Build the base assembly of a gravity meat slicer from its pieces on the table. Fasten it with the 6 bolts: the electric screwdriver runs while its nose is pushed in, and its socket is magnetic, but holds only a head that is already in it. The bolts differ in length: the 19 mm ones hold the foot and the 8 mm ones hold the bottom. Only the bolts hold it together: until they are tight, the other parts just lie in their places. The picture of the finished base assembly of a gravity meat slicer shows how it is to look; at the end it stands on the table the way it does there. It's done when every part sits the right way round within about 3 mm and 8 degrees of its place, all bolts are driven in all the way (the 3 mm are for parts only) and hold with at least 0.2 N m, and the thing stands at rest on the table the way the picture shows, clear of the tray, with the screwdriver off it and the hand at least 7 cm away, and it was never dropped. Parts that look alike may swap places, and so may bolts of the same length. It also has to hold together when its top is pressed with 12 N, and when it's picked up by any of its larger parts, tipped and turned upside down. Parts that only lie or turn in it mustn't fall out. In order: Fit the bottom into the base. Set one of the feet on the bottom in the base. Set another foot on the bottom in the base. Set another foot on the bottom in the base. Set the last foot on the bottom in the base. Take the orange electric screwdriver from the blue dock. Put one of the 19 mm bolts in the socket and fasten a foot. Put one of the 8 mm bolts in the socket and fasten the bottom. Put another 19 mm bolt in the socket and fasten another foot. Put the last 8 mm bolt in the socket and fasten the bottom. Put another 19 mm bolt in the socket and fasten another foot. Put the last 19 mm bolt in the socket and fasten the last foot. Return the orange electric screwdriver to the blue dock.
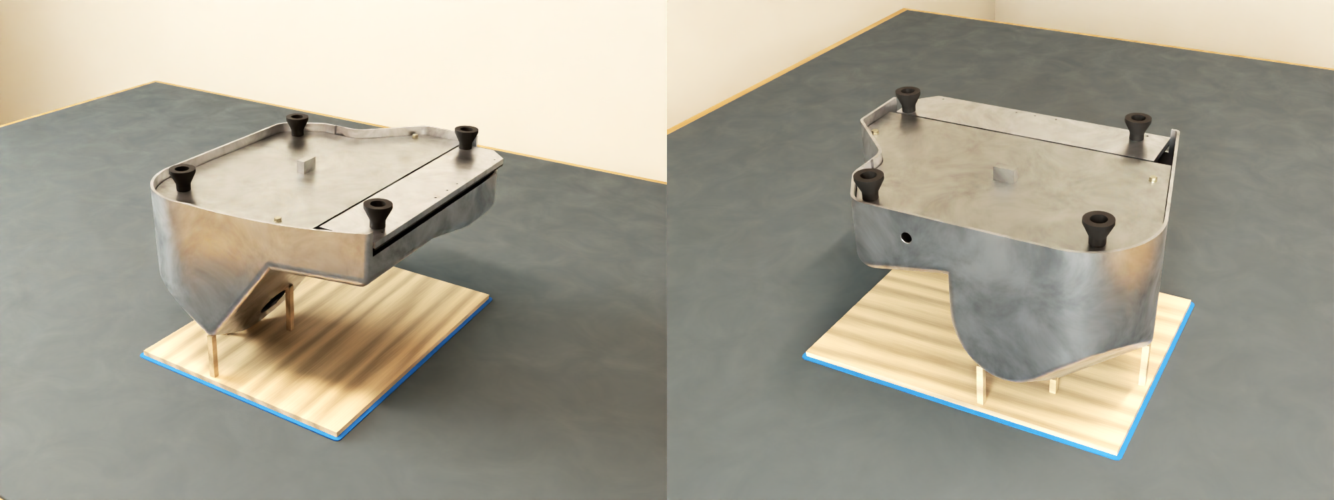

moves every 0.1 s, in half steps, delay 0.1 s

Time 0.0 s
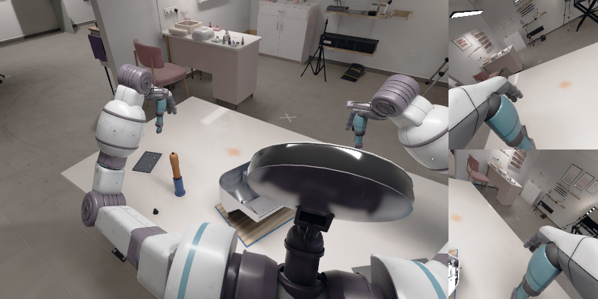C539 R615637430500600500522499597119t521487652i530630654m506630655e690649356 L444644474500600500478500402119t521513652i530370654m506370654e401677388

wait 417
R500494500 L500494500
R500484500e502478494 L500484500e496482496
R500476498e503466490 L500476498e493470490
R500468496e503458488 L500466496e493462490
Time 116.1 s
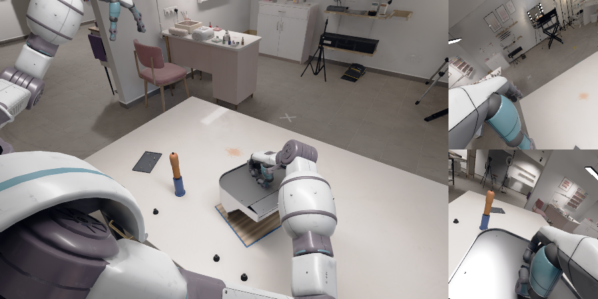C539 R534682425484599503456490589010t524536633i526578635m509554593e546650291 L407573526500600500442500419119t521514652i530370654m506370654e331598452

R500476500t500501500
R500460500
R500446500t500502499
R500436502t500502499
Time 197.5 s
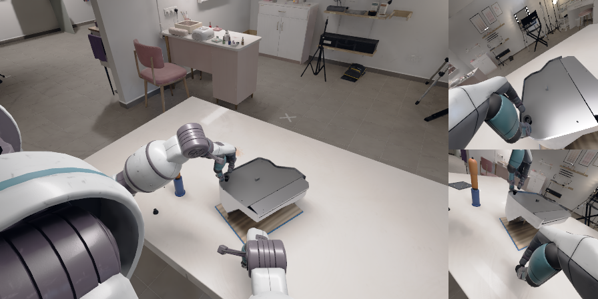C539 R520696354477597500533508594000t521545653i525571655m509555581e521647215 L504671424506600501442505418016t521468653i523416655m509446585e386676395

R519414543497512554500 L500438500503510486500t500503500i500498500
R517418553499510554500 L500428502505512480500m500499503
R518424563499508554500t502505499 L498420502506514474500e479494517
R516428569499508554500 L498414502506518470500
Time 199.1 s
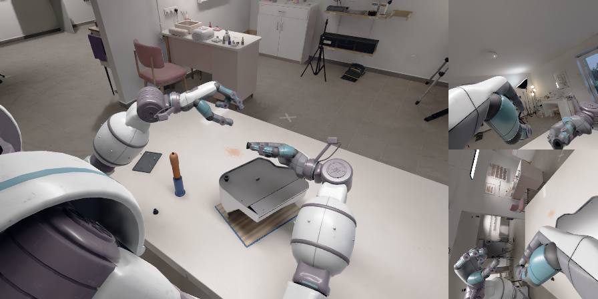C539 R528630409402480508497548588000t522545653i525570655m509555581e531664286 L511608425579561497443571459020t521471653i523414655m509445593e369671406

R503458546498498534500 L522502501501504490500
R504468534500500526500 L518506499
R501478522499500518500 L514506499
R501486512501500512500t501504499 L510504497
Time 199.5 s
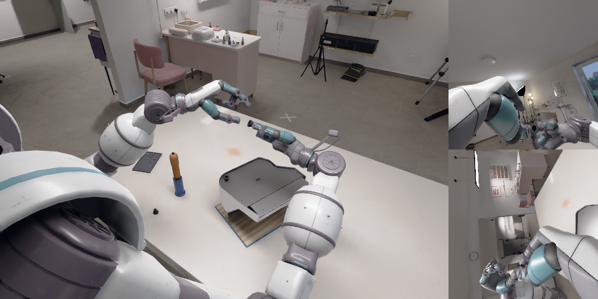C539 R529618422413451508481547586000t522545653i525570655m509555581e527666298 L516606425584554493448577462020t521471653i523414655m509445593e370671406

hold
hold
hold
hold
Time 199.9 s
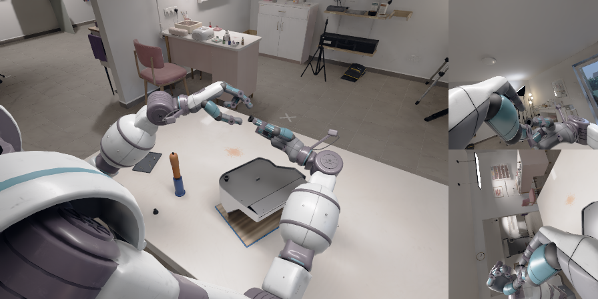C539 R529616423416447507479545587000t522545653i525570655m509555581e526667300 L517607425584553493448577462020t521471653i523414655m509445593e371672406

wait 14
Rt502504499
hold
hold
hold
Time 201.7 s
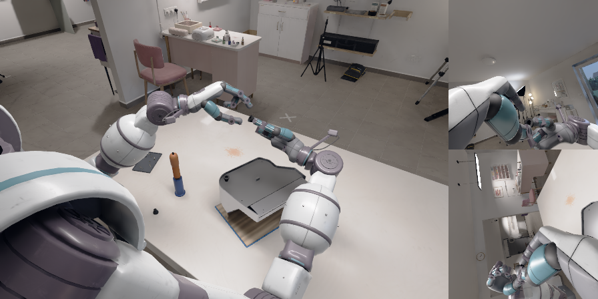C539 R529616423416447507479545587000t522545653i525570655m509555581e526667300 L517607425584553493448577462020t521471653i523414655m509445593e371672406

hold
Rt500505499
hold
hold
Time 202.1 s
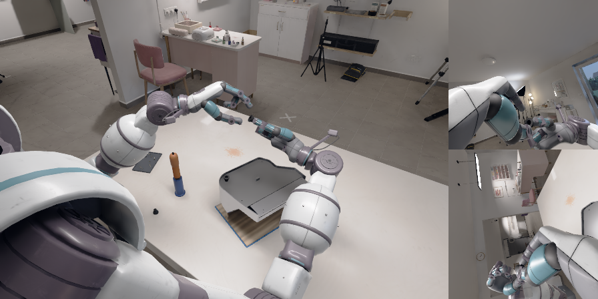C539 R529616423416447507479545587000t523544653i525570655m509555581e526667300 L517607425584553493448577462020t521471653i523414655m509445593e371672406

hold
hold
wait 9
Ri500494498
hold
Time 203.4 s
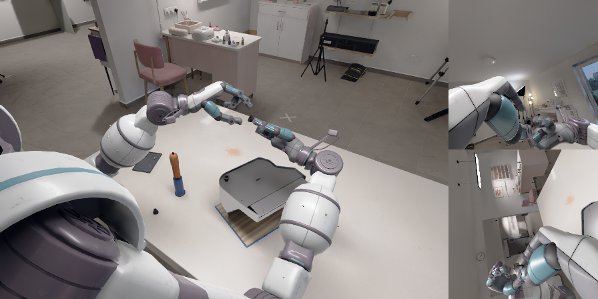C539 R529616423416447507479545587000t522545653i525570655m509555581e526667300 L517607425584553493448577462020t521471653i523414655m509445593e371672406

L502502500
Ri501495498 L504504500502498502500
L508508498504496504500
L514512495504496504500
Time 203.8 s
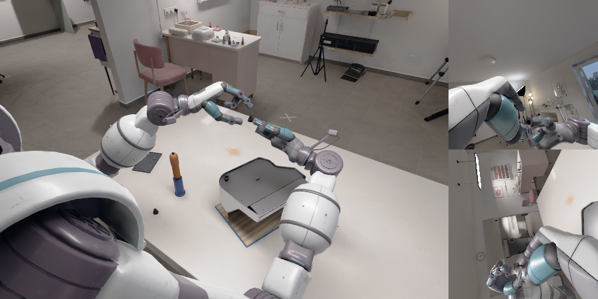C539 R529616423416447507479545587000t522544653i524570655m509555581e526667300 L518607425584554494448577463020t521471653i523414655m509445593e371672406

L518514495504496502500
L516514497
L514512499
L510508501500500502500
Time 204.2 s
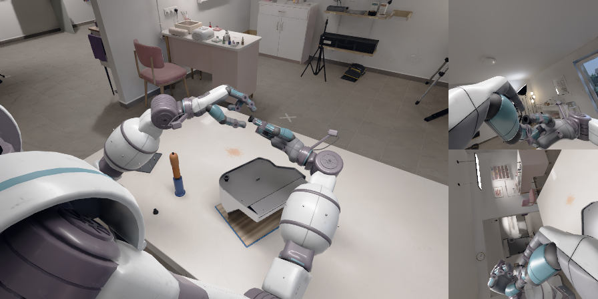C539 R529616423416447507479545587000t522544653i525570654m509555581e526667300 L521610424583555498448577463020t521471653i523414655m509445593e374673403

L506504502
hold
hold
Lt500496500i500504500
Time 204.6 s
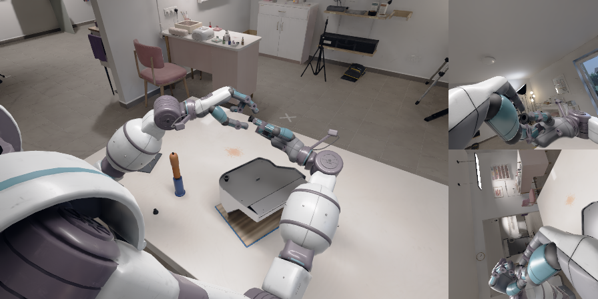C539 R529616423416447507479545587000t522544653i525570654m509555581e526667300 L522611424583556498447577463020t521471653i523414655m509445593e375673403

Lt500494500i500507500
L500500500
Lt500495500i501507500
Lt500496500i501507500
Lt500496500i501507500
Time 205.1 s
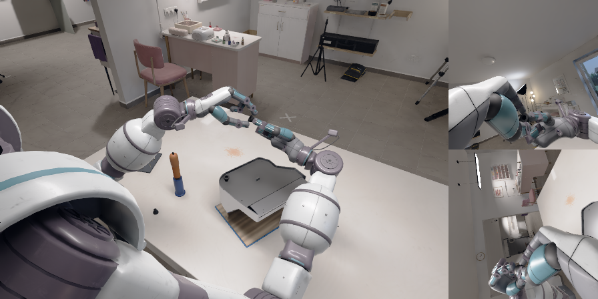C539 R529616423416447507479545587000t522544653i525570654m509555581e526667300 L522611424583556498447577463011t521465653i523421655m509445593e375673403

Lt500499499i500503499
Lt501495498i501506497m500500497
Lt501494498m500501496
Lt501493499i501507499
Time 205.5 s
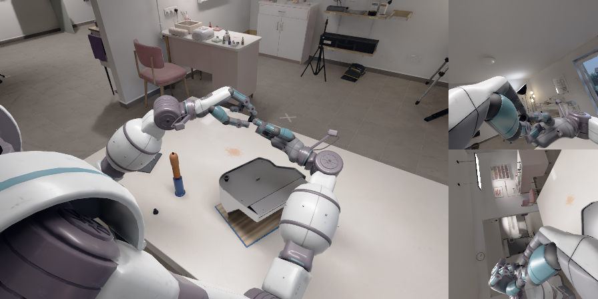C539 R529616423416447507479545587000t522544653i525570654m509555581e526667300 L522611424583556498447577463009t521464653i524424655m509445592e375673403

Lm500500496
Li501507499m500500496
Li501507498m500500496
Lm500500496
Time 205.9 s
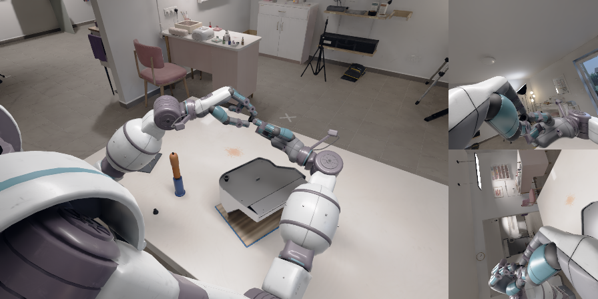C539 R529616423416447507479545587000t522544653i525570654m509555581e526667300 L522611424583556498447577463008t521463653i524424656m509446587e375673403

Lm500500496
hold
Lm500499497
hold
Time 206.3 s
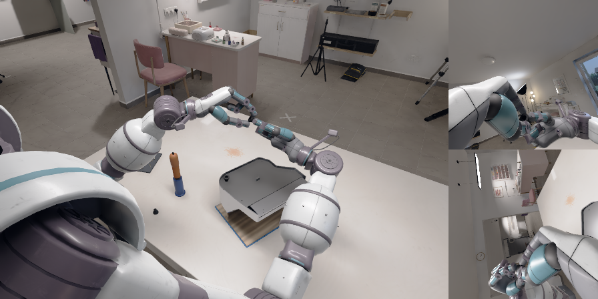C539 R529616423416447507479545587000t522544653i525570654m509555581e526667300 L522611424583556498447577463008t521463653i524424655m509445582e375673403

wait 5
Rt502505499
hold
hold
hold
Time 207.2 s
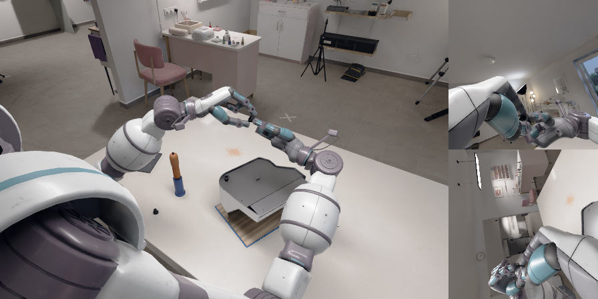C539 R529616423416447507479545587000t522544654i525570654m509555581e526667300 L522611424583556498447577463008t521463653i524424655m509445580e375673403

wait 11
Ri500496499
hold
hold
hold
hold
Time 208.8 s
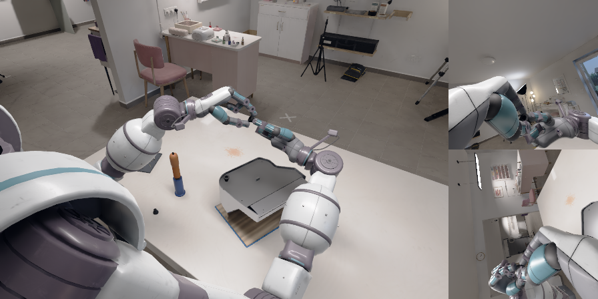C539 R529616423416447507479545587000t522545653i524570655m509555581e526667300 L522611424583556498447577463008t521463653i524424655m509445580e375673403

hold
hold
hold
Rt501505498
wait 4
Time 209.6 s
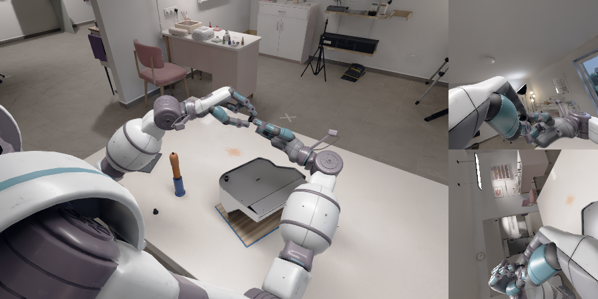C539 R529616423416447507479545587000t522545653i524571655m509555581e526667300 L522611424583556498447577463008t521463653i524424655m509445580e375673403

hold
Ri501495498
hold
hold
hold
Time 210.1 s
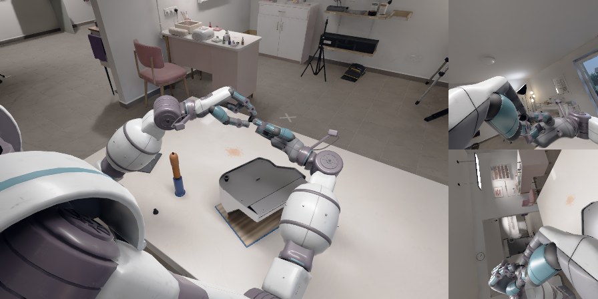C539 R529616423416447507479545587000t522545653i525570654m509555581e526667300 L522611424583556498447577463008t521463653i524424655m509445580e375673403

hold
Lt502493498
hold
hold
Lt501494499
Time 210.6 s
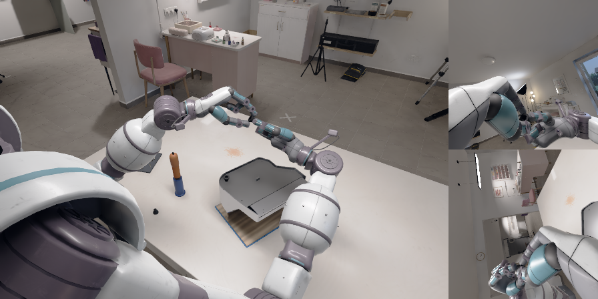C539 R529616423416447507479545587000t522545653i525570654m509555581e526667300 L522611424583556498447577463008t522463653i524424655m509445580e375673403

hold
hold
hold
hold
hold
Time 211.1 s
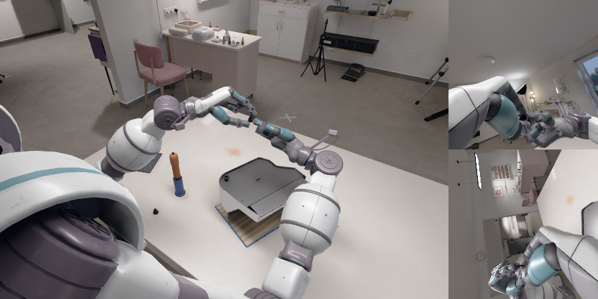C539 R529616423416447507479545587000t522545653i525570654m509555581e526667300 L522611424583556498447577463008t522463653i524424655m509445580e375673403

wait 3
Lt500493498
hold
Lt500494499
hold
hold
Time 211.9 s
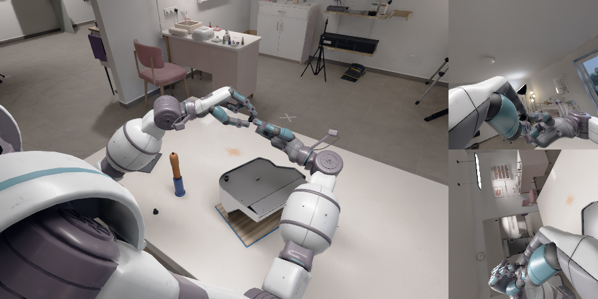C539 R529616423416447507479545587000t522545653i525570654m509555581e526667300 L522611424583556498447577463008t521463653i524424655m509445580e375673403

Lt501493498
hold
hold
Lt501494499
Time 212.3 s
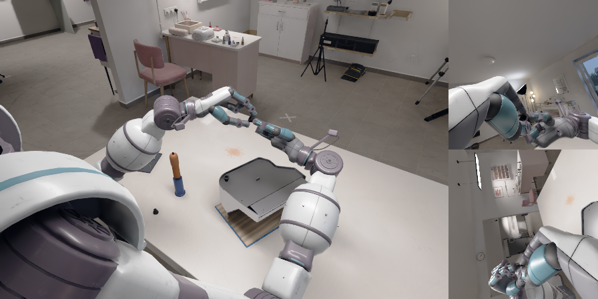C539 R529616423416447507479545587000t522545653i525570654m509555581e526667300 L522611424583556498447577463008t522463653i524424655m509445580e375673403

hold
hold
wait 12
Rt501504499i500496499
Rt500501500i500499500
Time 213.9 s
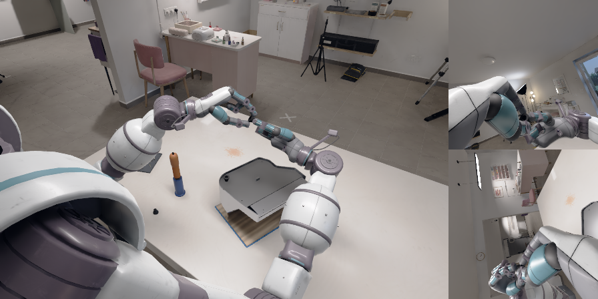C539 R529616423416447507479545587000t522545653i525570654m509555581e526667300 L522611424583556498447577463008t522463653i524424655m509445580e375673403

Rt500499500i500501500
hold
Rt500499500i500501500
Rt500499500i500501500
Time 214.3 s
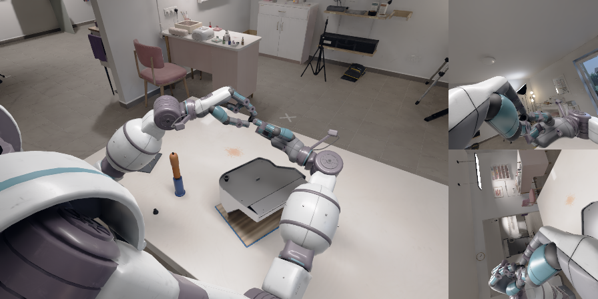C539 R529616423416447507479545587000t522543653i524572654m509555581e526667300 L522611424583556498447577463008t522463653i524424655m509445580e375673403

Rt501497500i500503500
Rt500493500i499507500m500500503
Rt500493500i499508500
Rm500497506
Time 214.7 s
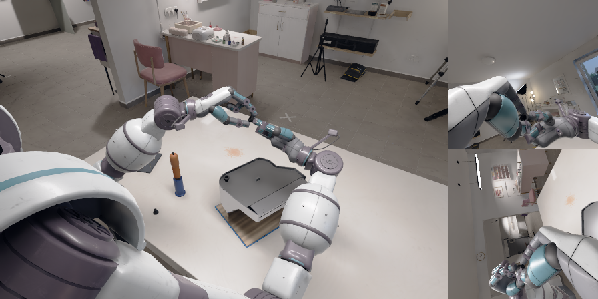C539 R529616423416447507479545587005t522540653i524575654m509555581e526667300 L522611424583556498447577463008t522463653i524424655m509445580e375673403

Rm500498506
Rt500499500m500500504
R502500500m500500503
R510506499i500501500m500500503
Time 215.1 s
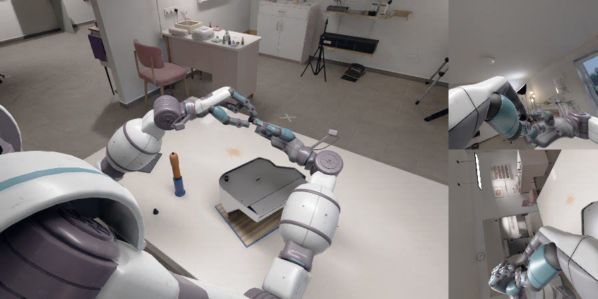C539 R529616423416447507479545587011t521535653i523581654m509553588e526667300 L522611424583556498447577463008t522463653i524424655m509445580e375673403

R522514499m499500503
R534522500
R538526500m500501502 L502502498
R530520500 L502506494500500502500
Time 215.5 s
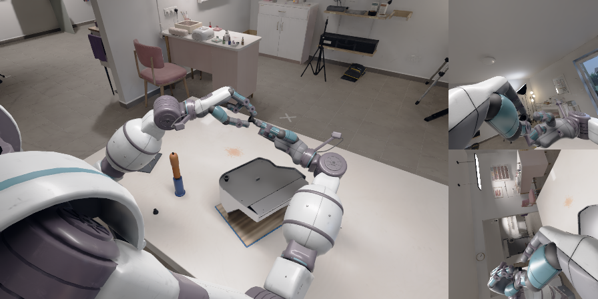C539 R533619423416447507479545587012t521535653i523582655m508553591e527666300 L522611424583556498447577463008t522463653i524424655m509445580e375673403

R518512501 L499514488502502508500
R512506501 L497524478503504514500
R512508499 L494534470503504518500
R512510499 L496546460505506524500
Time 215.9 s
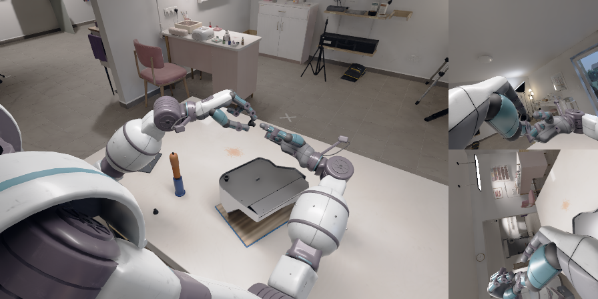C539 R539622423416447507479545587012t521535653i523582655m509554593e528664302 L522614422580560497443574465008t522463653i524424655m509445580e375673404

R512508499 L499556452506508530500
R506504500 L507566445508512536500
L513574443510516539500
L519576443511518541500
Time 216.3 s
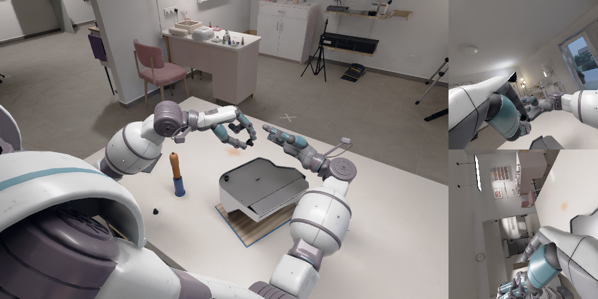C539 R541624423416447507479545587012t521535653i523582655m509554593e529664302 L521625413568573497429564470008t522463653i524424655m509445580e375671407

L525574444511520541500
L535574448513524543500
L543576451515526543500
L545574455515526541500
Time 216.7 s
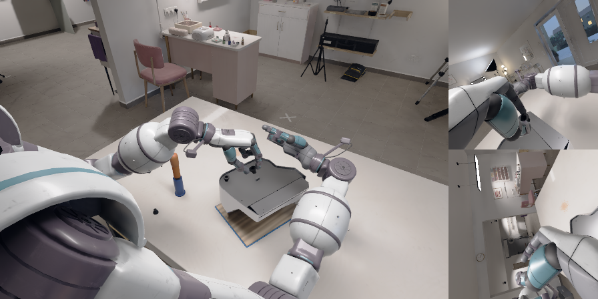C539 R540624423416447507479545587012t521535653i523582655m509554593e529664302 L526645399539592497408538489008t522463653i524424655m509445580e385665414

L544570461512526537500
L536564468512522531500
L529558476510518527500
L519550483507514520500
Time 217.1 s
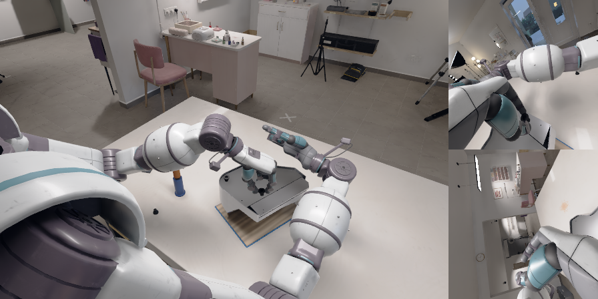C539 R541624423416447507479545587012t521535653i523582655m509554593e529664302 L534661391512599502401511509008t522463653i524424655m509445580e402657419

L513542489505510514500
L506534494502506508500
L502524496
L500518500
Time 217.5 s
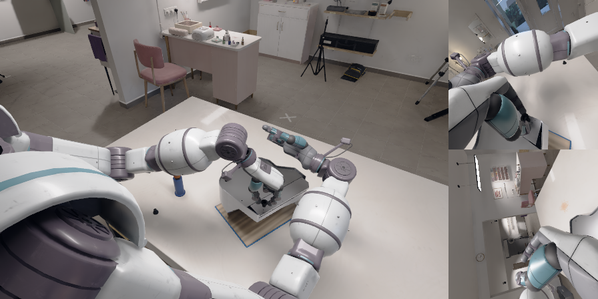C539 R541624423416447507479545587012t521535653i523582655m509554593e529664302 L536671389500600506402499517008t522463653i524424655m509445580e408655418

L500512500
hold
hold
hold
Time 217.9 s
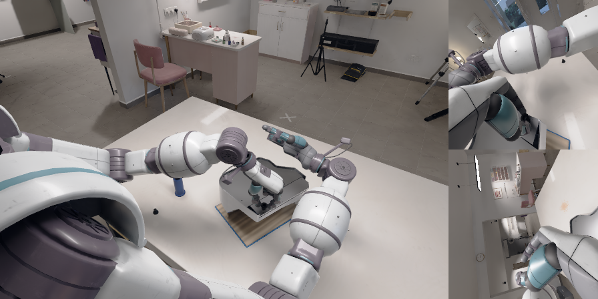C539 R541624423416447507479545587012t521535653i523582655m509554593e529664302 L536673388500600506402499518008t522463653i524424655m509445580e407656417

Lt500494498
L500500500
hold
hold
Lt501494499
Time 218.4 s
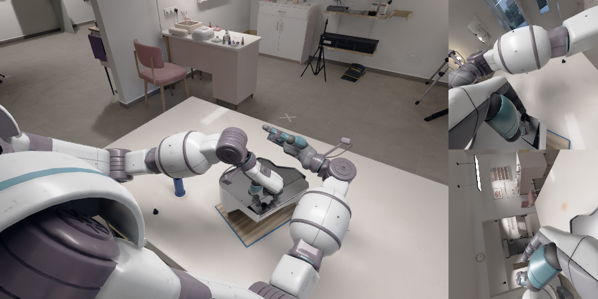C539 R541624423416447507479545587012t521535653i523582655m509554593e529664302 L536673388500600506402499518008t521463653i524424655m509445580e407656417

hold
hold
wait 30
L500502500
L500504502
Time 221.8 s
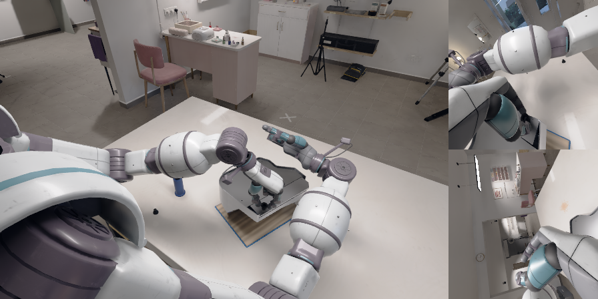C539 R541624423416447507479545587012t521535653i523582655m509554593e529664302 L537673388500600506402499518008t521463653i524424655m509445580e407656417

L498506502
L498508502
L498508500
L500506500
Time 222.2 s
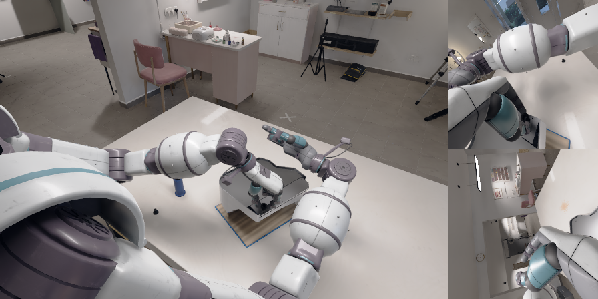C539 R541624423416447507479545587012t521535653i523582655m509554593e529664302 L536675389500600506402499518008t521463653i524424655m509445580e407657417

L500504500
hold
hold
hold
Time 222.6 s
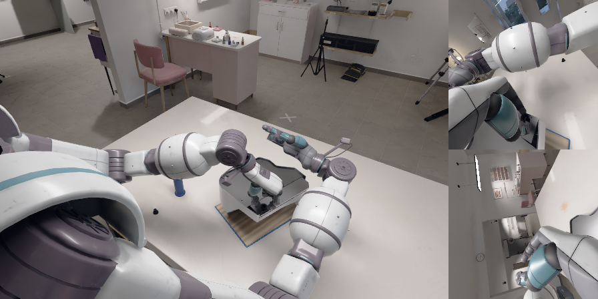C539 R541624423416447507479545587012t521535653i523582655m509554593e529664302 L536675389500600506402499518008t521463653i524425655m509445580e406657417

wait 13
Lt502494499
hold
hold
Lt501494499
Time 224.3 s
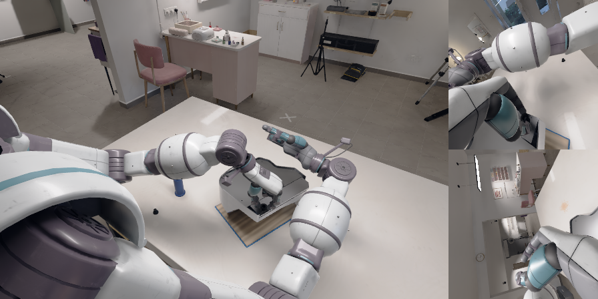C539 R541624423416447507479545587012t521535653i523582655m509554593e529664302 L536675389500600506402499518008t522463653i524425655m509445580e406657417

hold
hold
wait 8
Lt500494499
hold
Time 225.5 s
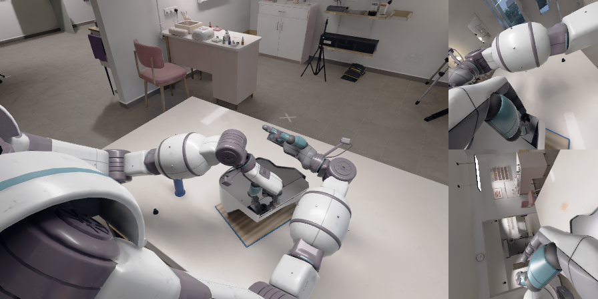C539 R541624423416447507479545587012t521535653i523582655m509554593e529664302 L536675389500600506402499518008t522464653i524425655m509445580e406657417

hold
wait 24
Lt501494498
hold
hold
